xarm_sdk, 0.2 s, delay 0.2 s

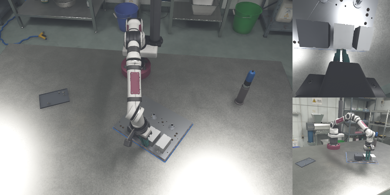R 500 107 43, -10 14 -99, 51 86 7, 6. Camera 1034 167 965, -65 -7 -76, -10 99 0
arm.set_servo_cartesian([500.4, 107.2, 43.3, 175.9, -8.8, 149.8])
arm.set_gripper_position(66)

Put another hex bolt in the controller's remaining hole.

arm.set_servo_cartesian([498.3, 108.9, 40.6, 175.9, -8.8, 149.8])
arm.set_gripper_position(1)
